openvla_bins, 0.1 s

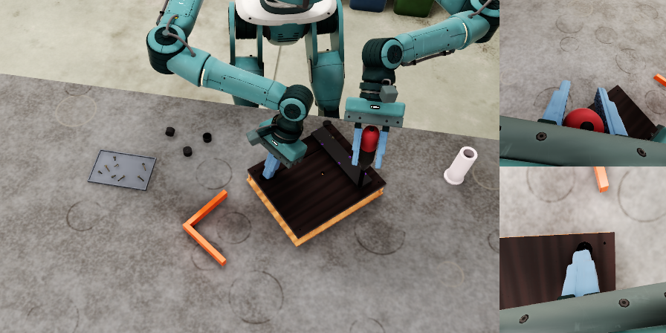R 45 13 1188, -25 69 68, -67 -62 39, 0. L 233 -12 1009, -11 98 14, -97 -14 20, 34. Base. Camera 1830, 0 -54 -84

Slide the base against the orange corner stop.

128 128 128 128 128 128 1 128 128 128 128 128 128 22 128 128 128
